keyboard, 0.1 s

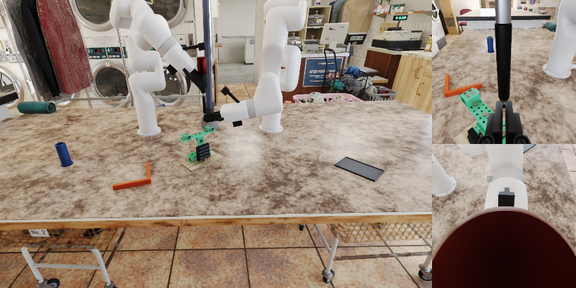R -68 197 925, 66 75 -3, -5 0 -100, 30. L -31 341 922, -97 22 9, 10 0 100, 3. Camera 525, -1 45 89, 100 3 0

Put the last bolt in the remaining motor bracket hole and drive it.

R> x30 L> r2 s1 x3
